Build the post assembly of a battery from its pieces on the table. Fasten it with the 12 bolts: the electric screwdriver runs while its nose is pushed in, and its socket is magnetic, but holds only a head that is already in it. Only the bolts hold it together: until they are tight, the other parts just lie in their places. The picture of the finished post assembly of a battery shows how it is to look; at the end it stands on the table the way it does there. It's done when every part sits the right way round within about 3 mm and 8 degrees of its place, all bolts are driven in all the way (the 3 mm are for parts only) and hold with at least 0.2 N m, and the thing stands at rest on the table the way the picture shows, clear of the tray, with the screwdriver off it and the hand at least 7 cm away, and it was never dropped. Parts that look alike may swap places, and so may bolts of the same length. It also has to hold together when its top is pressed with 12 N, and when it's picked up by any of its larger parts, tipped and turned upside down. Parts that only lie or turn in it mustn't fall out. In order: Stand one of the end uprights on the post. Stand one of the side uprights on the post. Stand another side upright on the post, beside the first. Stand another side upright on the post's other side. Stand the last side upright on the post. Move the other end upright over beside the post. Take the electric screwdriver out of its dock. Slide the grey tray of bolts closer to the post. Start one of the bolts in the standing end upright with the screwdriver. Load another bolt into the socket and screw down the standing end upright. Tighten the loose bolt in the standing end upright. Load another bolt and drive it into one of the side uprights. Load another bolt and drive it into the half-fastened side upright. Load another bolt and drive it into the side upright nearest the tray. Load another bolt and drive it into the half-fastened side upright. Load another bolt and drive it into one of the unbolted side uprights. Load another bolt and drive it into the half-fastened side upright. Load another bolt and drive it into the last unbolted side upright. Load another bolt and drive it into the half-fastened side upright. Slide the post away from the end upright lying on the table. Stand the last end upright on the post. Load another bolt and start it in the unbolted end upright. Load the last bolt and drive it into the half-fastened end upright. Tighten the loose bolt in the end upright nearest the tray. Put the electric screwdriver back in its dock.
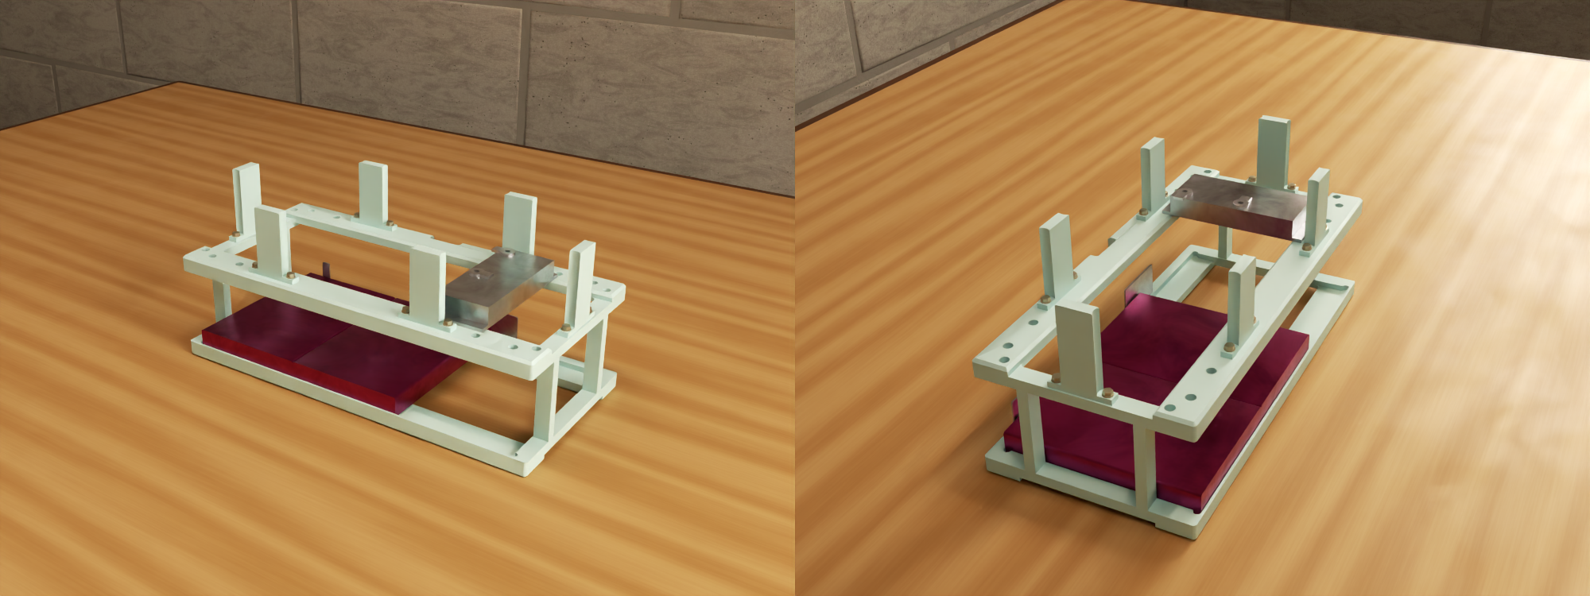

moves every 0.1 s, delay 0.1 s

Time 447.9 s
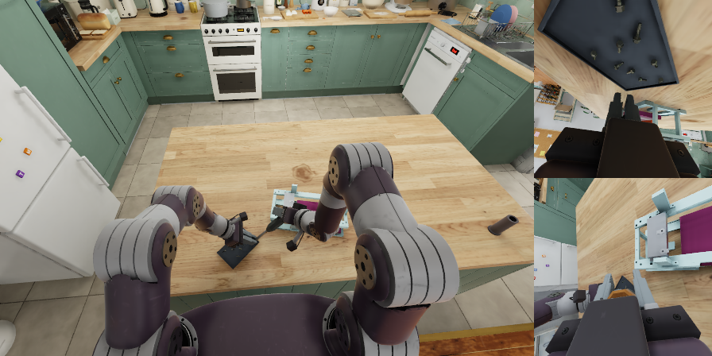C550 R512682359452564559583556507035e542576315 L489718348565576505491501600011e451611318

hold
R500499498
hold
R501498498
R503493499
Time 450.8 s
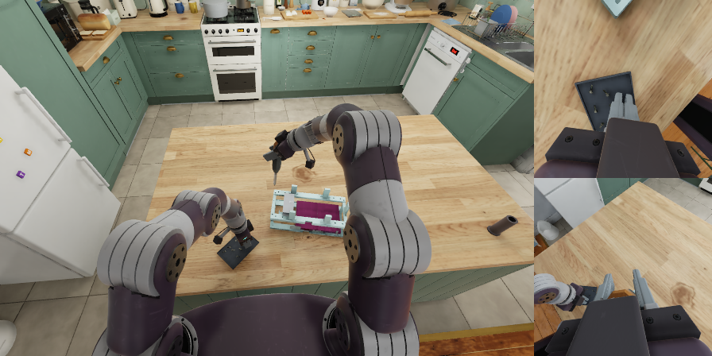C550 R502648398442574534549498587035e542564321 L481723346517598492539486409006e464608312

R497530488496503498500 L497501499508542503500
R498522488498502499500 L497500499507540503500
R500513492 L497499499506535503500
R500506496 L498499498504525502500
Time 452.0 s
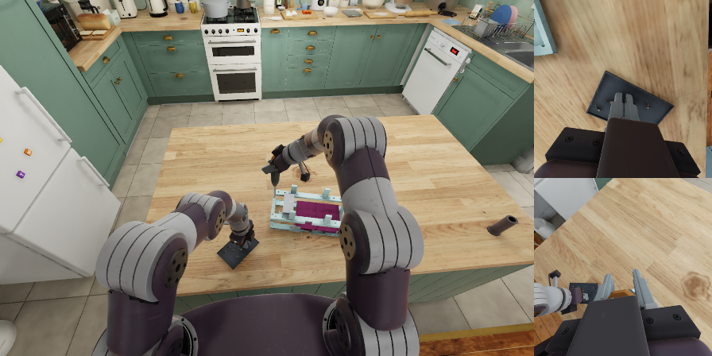C550 R502661395445577532552502585035e540570324 L480723346506600497459499409006e467608310

hold
hold
hold
hold
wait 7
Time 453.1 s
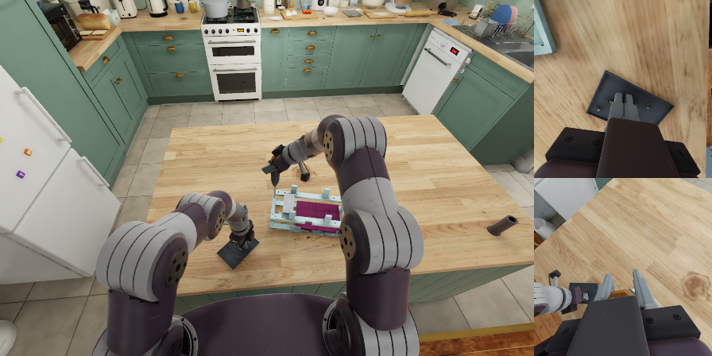C550 R502661395445577532552502585035e540570324 L480723346506600497459499409006e467608310

hold
hold
hold
hold
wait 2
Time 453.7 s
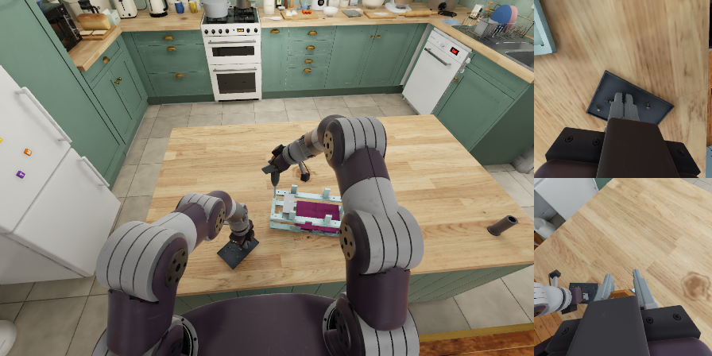C550 R502661395445577532552502585035e540570324 L480723346506600497459499409006e467608310

hold
hold
hold
hold
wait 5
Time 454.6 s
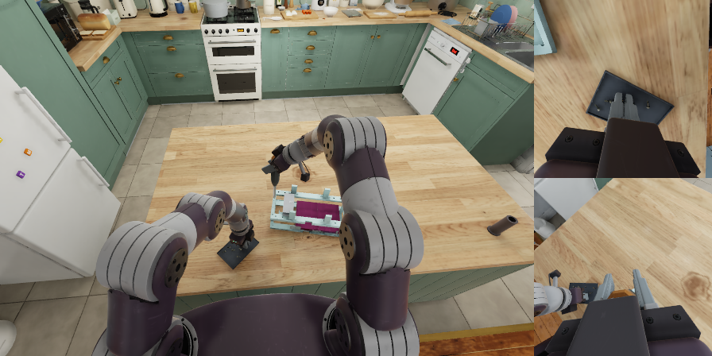C550 R502661395445577532552502585035e540570324 L480723346506600497459499409006e467608310

hold
hold
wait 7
L499500499
L499502499
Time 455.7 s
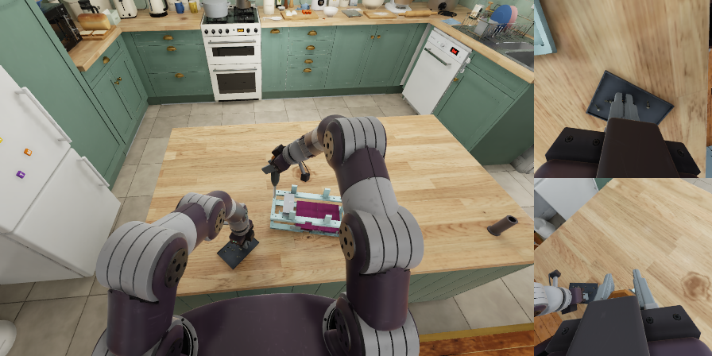C550 R502661395445577532552502585035e540570324 L480723346506600497459499409006e467608310

L499502499
L499502499
L499502499
L500502499
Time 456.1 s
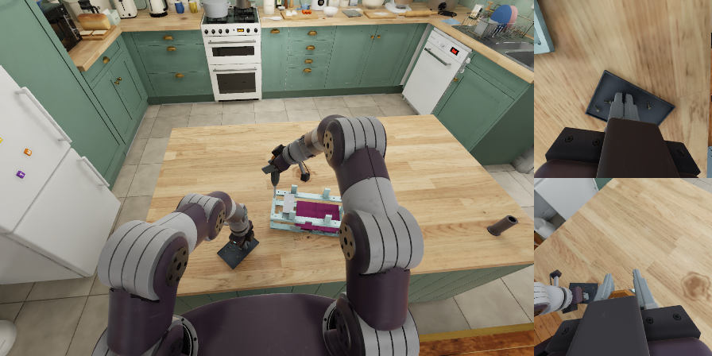C550 R502661395445577532552502585035e540570324 L479725346506600497459499409006e467609310

L500502499
hold
L500500498
L500501498
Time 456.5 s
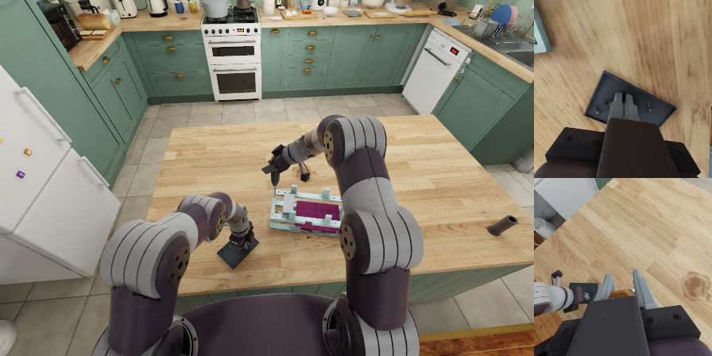C550 R502661395445577532552502585035e540570324 L479726346506600497459499409006e467610310

hold
L499500500
L499500499
L500501499
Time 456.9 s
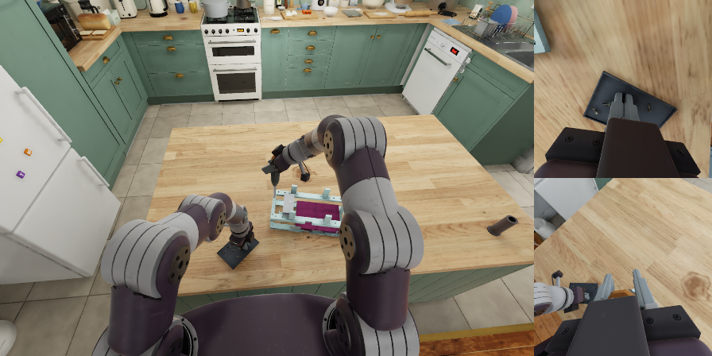C550 R502661395445577532552502585035e540570324 L479726346506600497459499409005e467611310

L500499499
hold
hold
hold
hold
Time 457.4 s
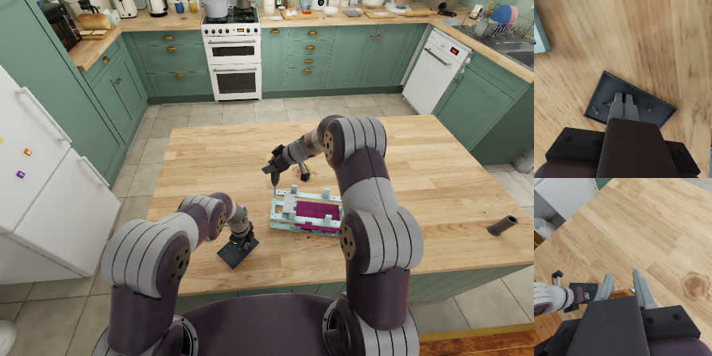C550 R502661395445577532552502585035e540570324 L479726346506600497459499409006e467610310

hold
hold
hold
L500500499500500500494
hold
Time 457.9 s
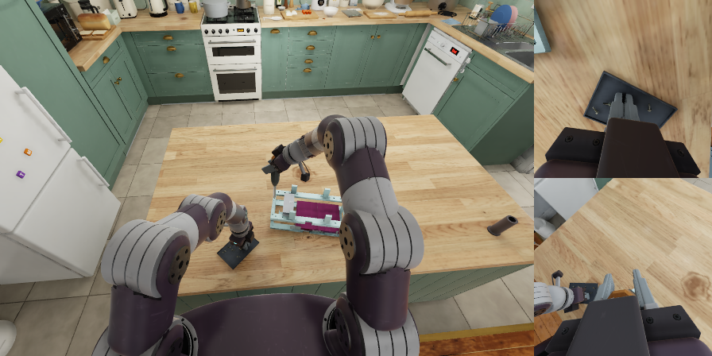C550 R502661395445577532552502585035e540570324 L479726346506600497459499409003e467611310

hold
hold
hold
hold
hold
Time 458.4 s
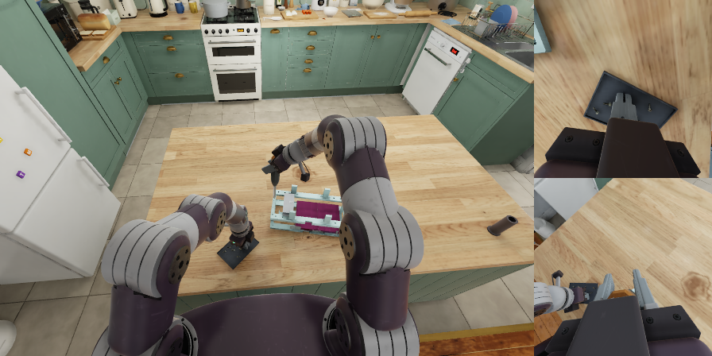C550 R502661395445577532552502585035e540570324 L479726346506600497459499409002e467611310

hold
hold
hold
hold
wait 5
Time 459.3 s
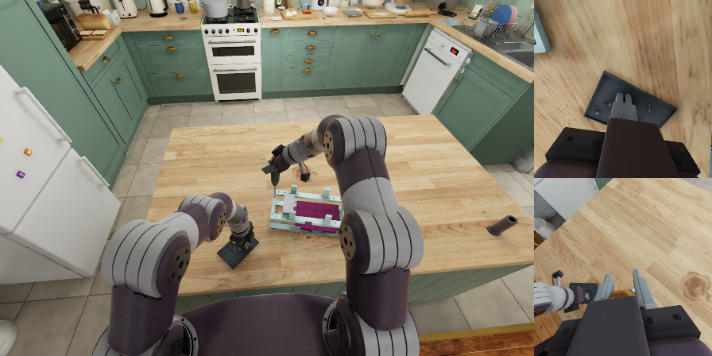C550 R502661395445577532552502585035e540570324 L479726346506600497459499409002e467611310

hold
hold
hold
hold
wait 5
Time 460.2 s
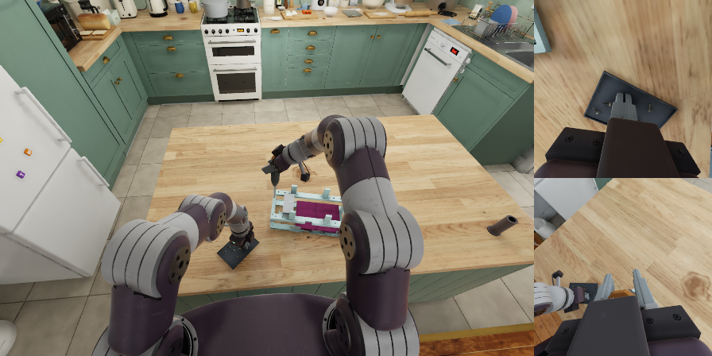C550 R502661395445577532552502585035e540570324 L479726346506600497459499409002e467611310

hold
hold
hold
hold
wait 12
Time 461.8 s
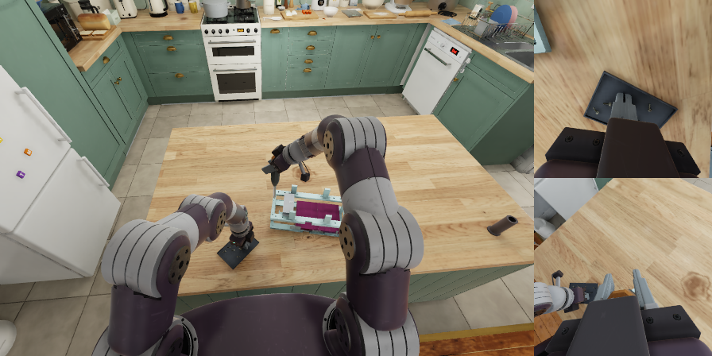C550 R502661395445577532552502585035e540570324 L479726346506600497459499409002e467611310

hold
hold
hold
hold
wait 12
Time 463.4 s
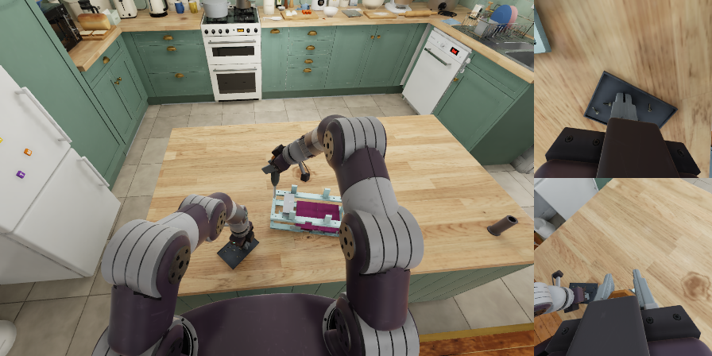C550 R502661395445577532552502585035e540570324 L479726346506600497459499409002e467611310

hold
hold
hold
hold
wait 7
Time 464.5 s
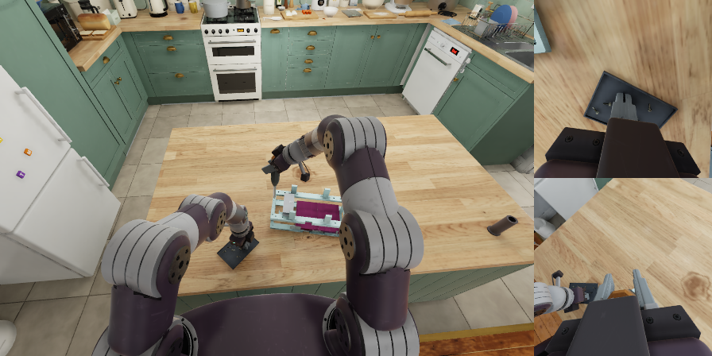C550 R502661395445577532552502585035e540570324 L479726346506600497459499409002e467611310

hold
hold
hold
hold
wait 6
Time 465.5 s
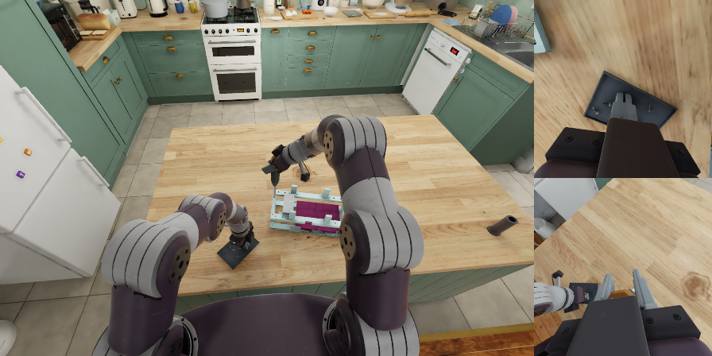C550 R502661395445577532552502585035e540570324 L479726346506600497459499409002e467611310

hold
hold
hold
hold
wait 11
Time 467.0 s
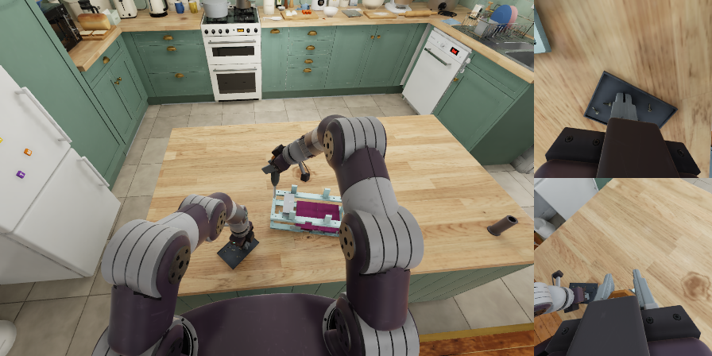C550 R502661395445577532552502585035e540570324 L479726346506600497459499409002e467611310

hold
hold
hold
hold
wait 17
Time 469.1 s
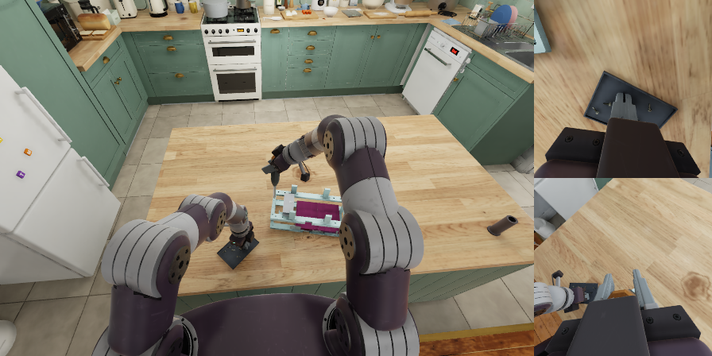C550 R502661395445577532552502585035e540570324 L479726346506600497459499409002e467611310

hold
hold
hold
hold
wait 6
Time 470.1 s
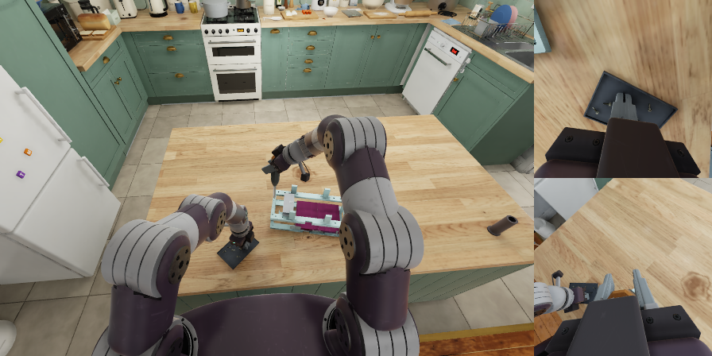C550 R502661395445577532552502585035e540570324 L479726346506600497459499409002e467611310

hold
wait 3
R500496498 L499498498
R500491498 L500492498
R501486500501503500500 L497484499
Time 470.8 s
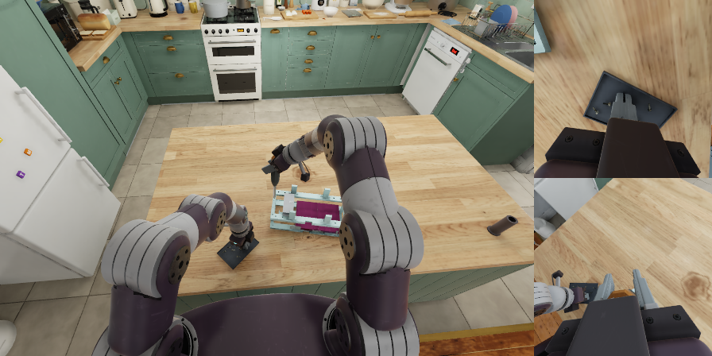C550 R502660395445577532552502585035e540570324 L479726345506600496459499409002e467610310

R505482503502510500500 L487477496499500500500
R509482507503518501500 L475473492498500500500
R512487510504524500500 L467472491498500500500
R515493510504527499500 L462473490
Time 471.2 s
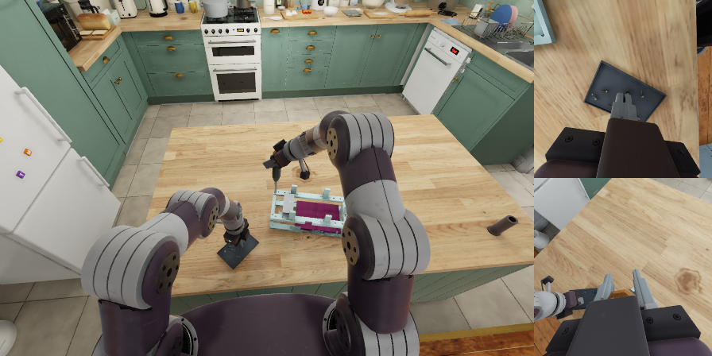C550 R504654397450575542564500576035e539565320 L474717344507600496459499409002e463602308

R517495511503529498500 L460473490
R518496510502530498500 L462473490
R519496509501530498500 L465475490500500501500
R520496508499531499500 L469478492
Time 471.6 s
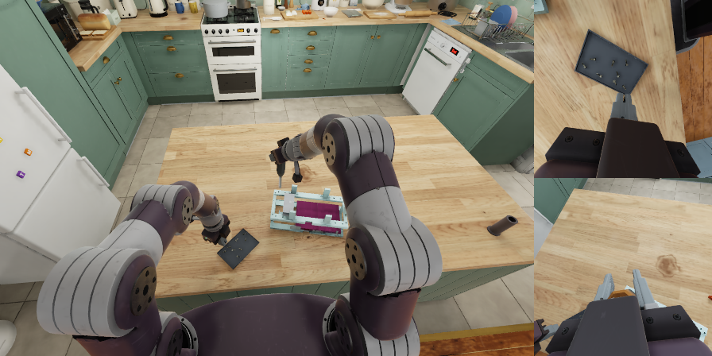C550 R511652403474574562590496543035e537564315 L458706340507600495459498409002e453591303

R520495508498532501500 L478484494500500501500
R520499508497530502500 L486491496
R521509504497522502500 L494496498
R520517501498513502500 L499498499501500500500
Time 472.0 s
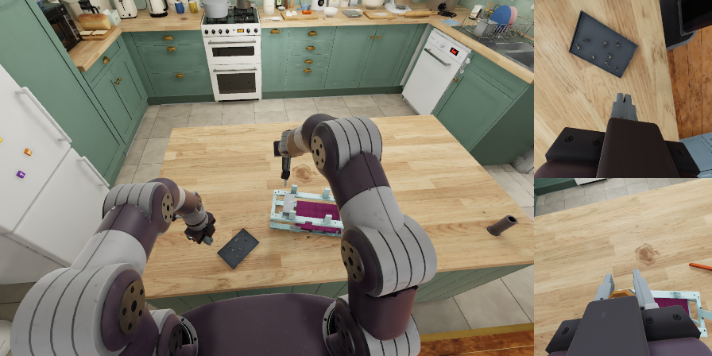C550 R521652407505576565600497495035e532566317 L448699338507600496459499409002e448585299

R514516499
R507511497
R502504497500500500500
R500500498
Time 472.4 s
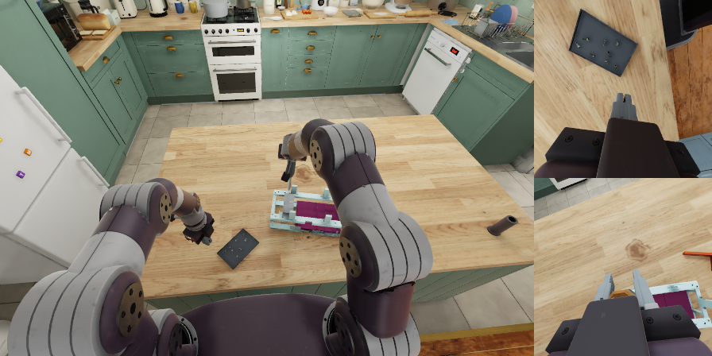C550 R525658407509577563599498488035e533569318 L448699337507600496459499409002e448585298

hold
hold
hold
L500499499
hold
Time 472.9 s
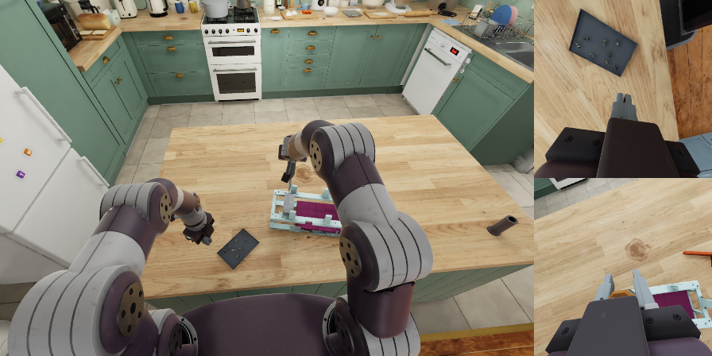C550 R526659407509577563599498488035e533570319 L448699337507600496459499409002e448585299

hold
hold
hold
hold
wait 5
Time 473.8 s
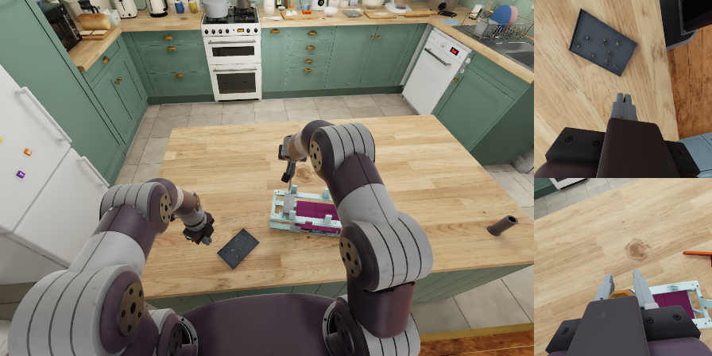C550 R526659407509577563599498488035e533570319 L448699337507600496459499409002e448585299

hold
hold
hold
hold
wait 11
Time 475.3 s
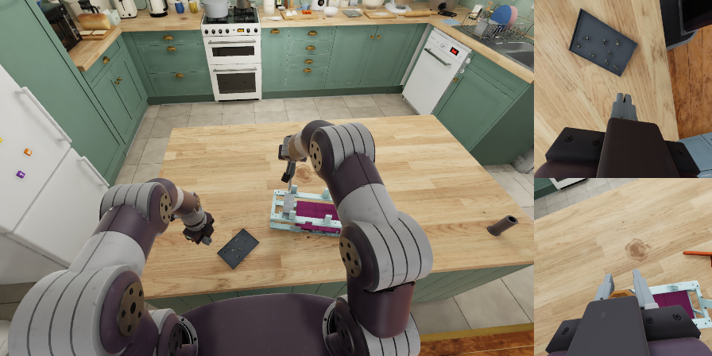C550 R526659407509577563599498488035e533570319 L448699337507600496459499409002e448585299

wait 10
R501499498
R502500498
R503500498
R503501498
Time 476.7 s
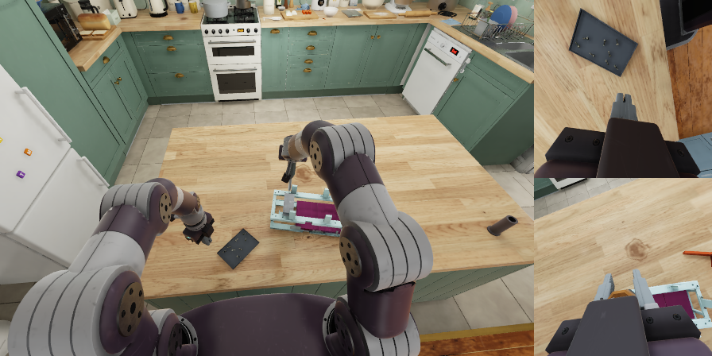C550 R526659407509577563599498488035e533570319 L448699337507600496459499409002e448585299

R502501498
R500501498
R500500498
R500501498
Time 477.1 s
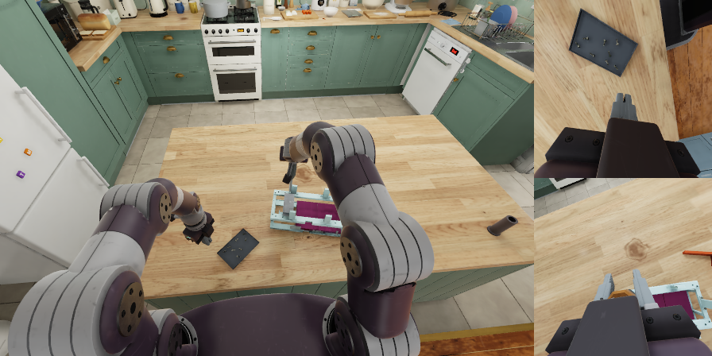C550 R527660407509577563599498488035e533571319 L448699337507600496459499409002e448585299

hold
R500500498
R500500498
hold
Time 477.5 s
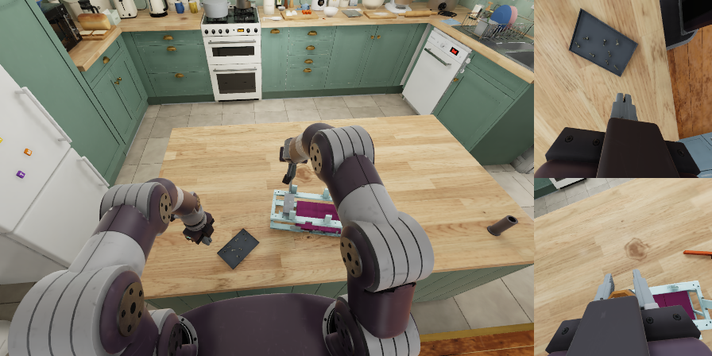C550 R527661407509577563599498488035e533571319 L448699337507600496459499409002e448585299

R500500498
hold
R500500499
R500500499
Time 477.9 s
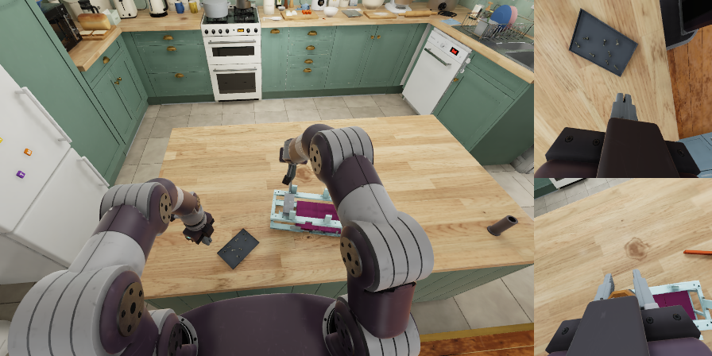C550 R527662407509577563599498488035e533572319 L448699337507600496459499409002e448585299

hold
R500500498
hold
R500499498
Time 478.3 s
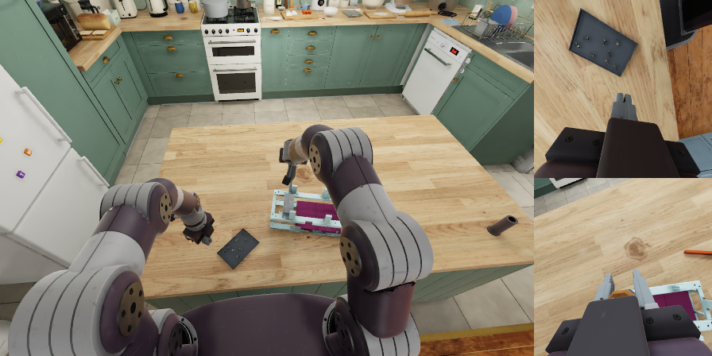C550 R527663407509577563599498488035e533573319 L448699337507600496459499409002e448585299

R500500498
hold
R500501498
R500498499
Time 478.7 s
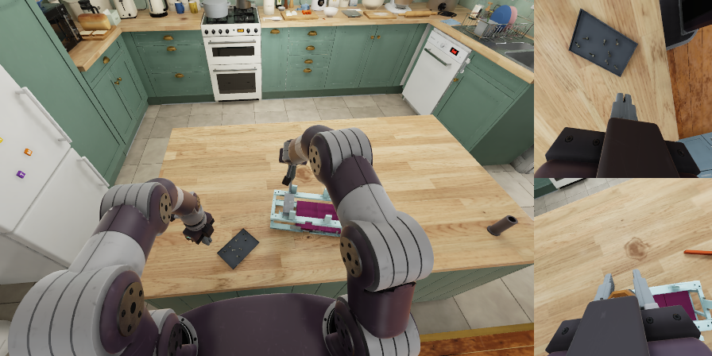C550 R527663407509577563599498488035e533573319 L448699338507600496459500409002e448585299

hold
hold
hold
hold
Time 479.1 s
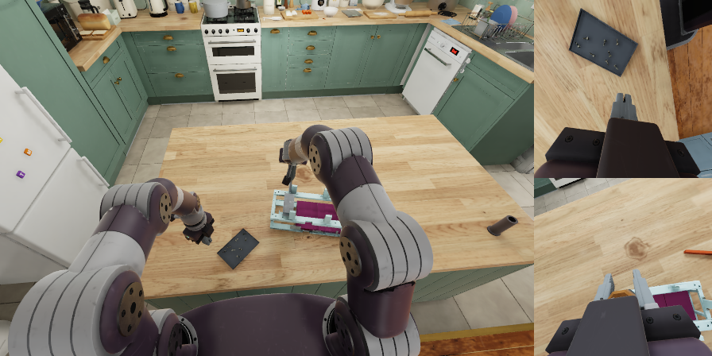C550 R527663407509577563599498488035e533572319 L448699338507600496459499409002e448585299

hold
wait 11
R500499498
R500502498500501501500
R500505498
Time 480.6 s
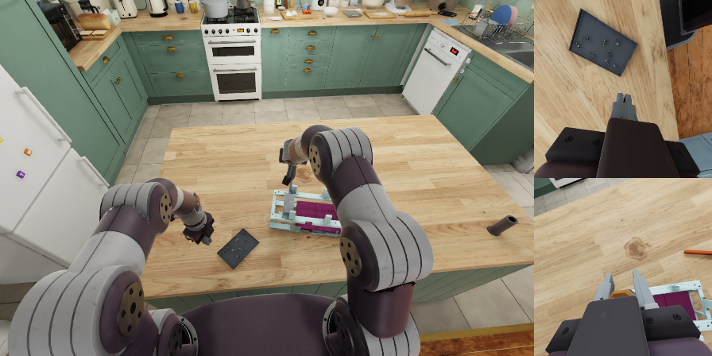C550 R527663407509577563599498488035e533573319 L448699338507600496459499409002e448585299

R500507498500500501500
R500506499
hold
hold
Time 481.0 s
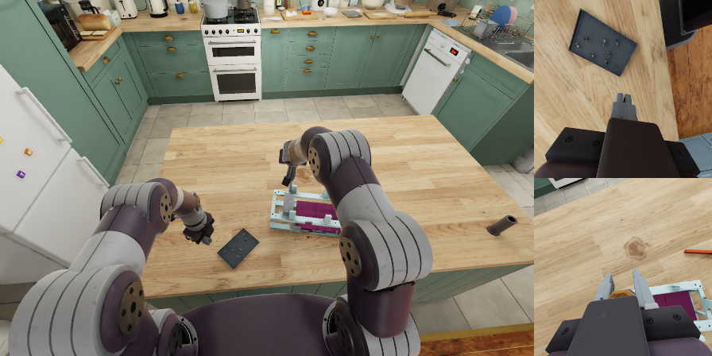C550 R527664408509577563599498487035e533574320 L448699338507600497459500409002e448585299

hold
hold
hold
hold
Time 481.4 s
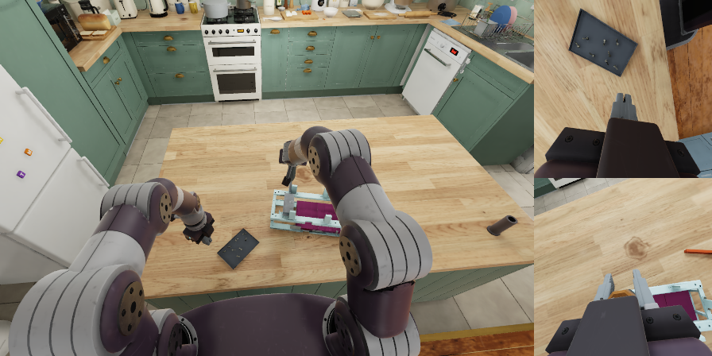C550 R527664408509577563599498488035e533574320 L448699338507600497459500409002e448585299

hold
hold
hold
hold
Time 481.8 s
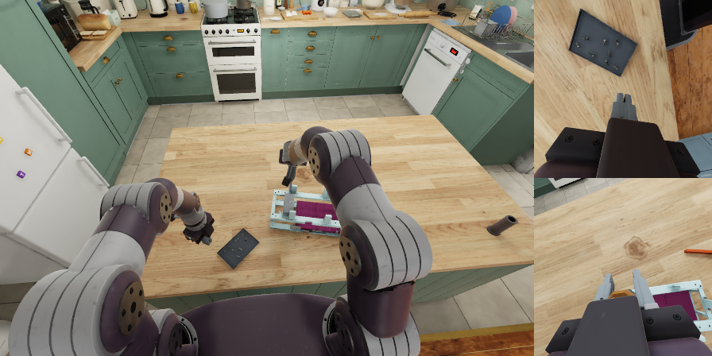C550 R527664408509577563599498488035e533574320 L448699338507600497459500409002e448585299

hold
R500504498
hold
R500503499
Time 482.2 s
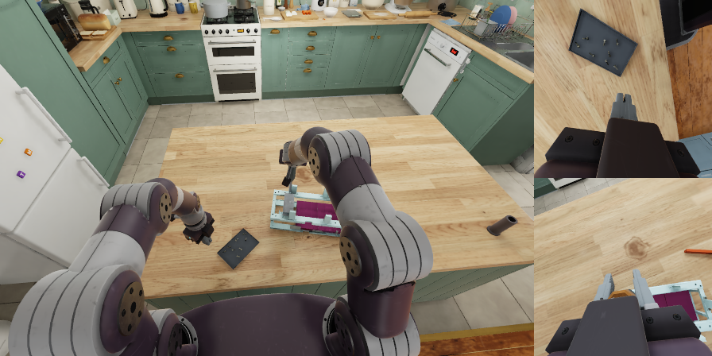C550 R527664408509577563599498488035e533574320 L448699338507600497459500409002e448585299

R500504499
hold
hold
R500504499
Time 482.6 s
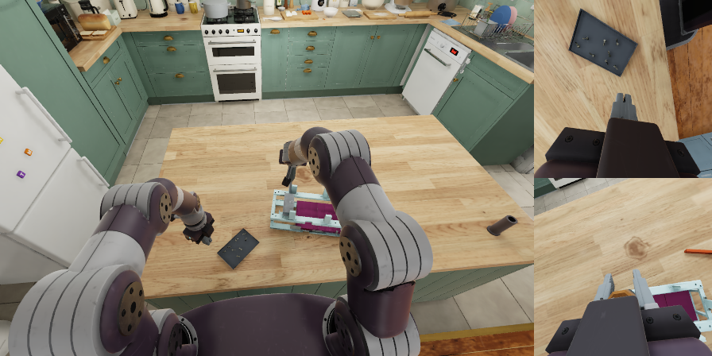C550 R527664408509577563599498488035e533574320 L448699338507600497459500409002e448585299

hold
hold
hold
hold
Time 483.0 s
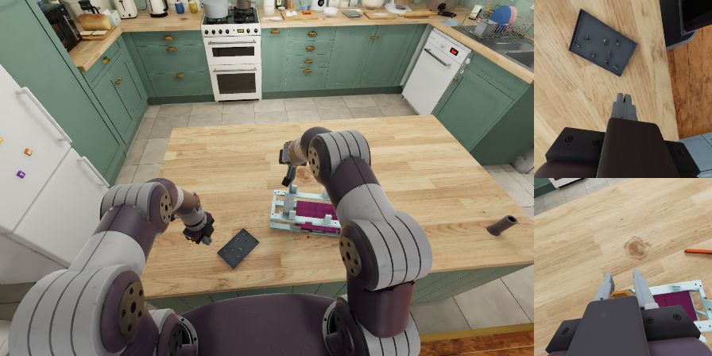C550 R527665408509577563599498488035e533574320 L448699338507600497459500409002e448585299

hold
hold
R500504499
hold
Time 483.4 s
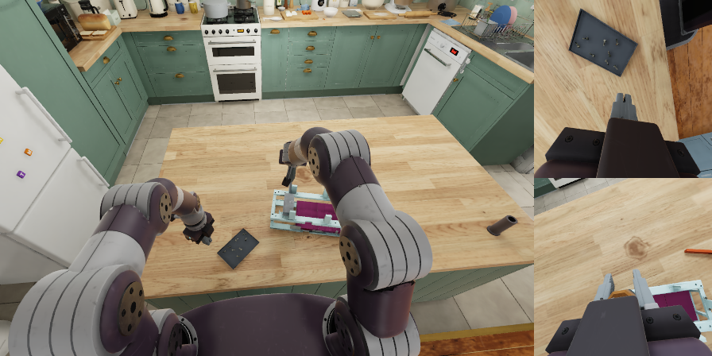C550 R527665408509577563599498488035e533574320 L448699338507600497459500409002e448585299

hold
hold
hold
R500504498
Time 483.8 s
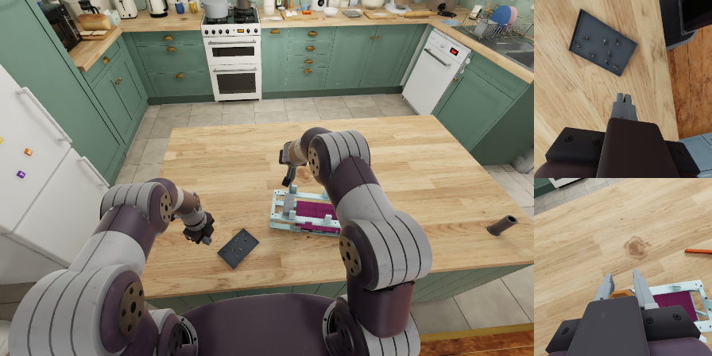C550 R527665408509577563599498488035e533574320 L448699338507600497459500409002e448585299

hold
hold
R500504499
hold
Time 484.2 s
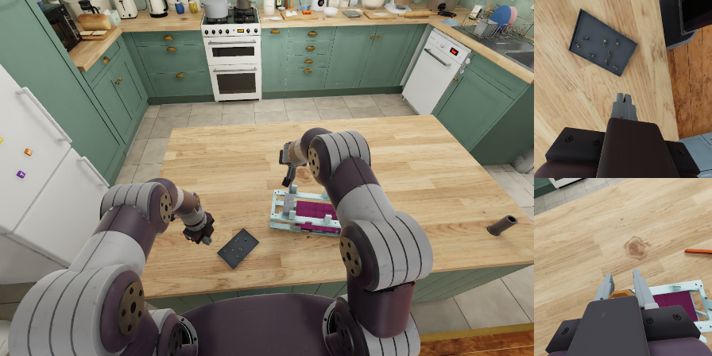C550 R527665408509577563599498488035e533574320 L448699338507600497459500409002e448585299

hold
hold
Re504528482
Le500500500
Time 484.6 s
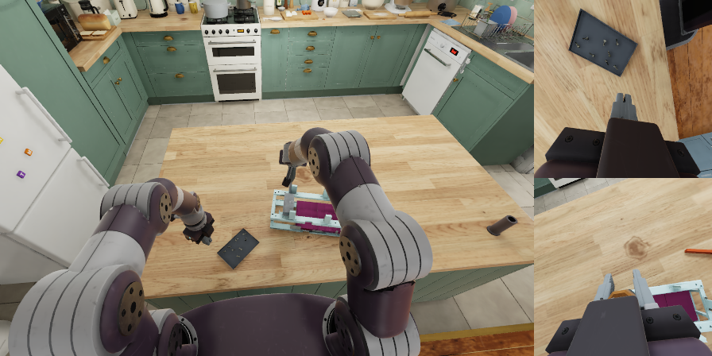C550 R527665408509577563599498487035e533574320 L448699338507600497459500409002e448585299

hold
hold
hold
hold
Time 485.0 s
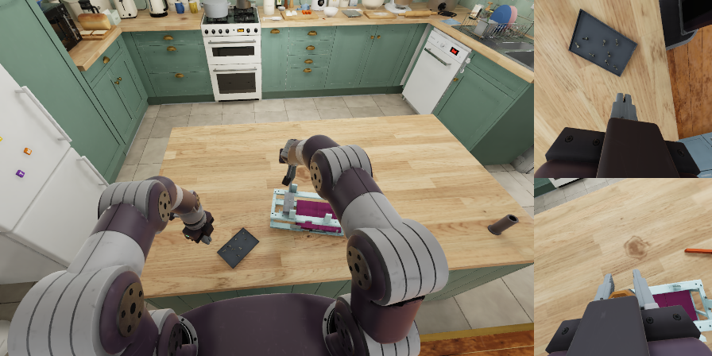C550 R527663408509577563599498488035e534579316 L448697338507600497459500409002e448584300

hold
hold
hold
hold
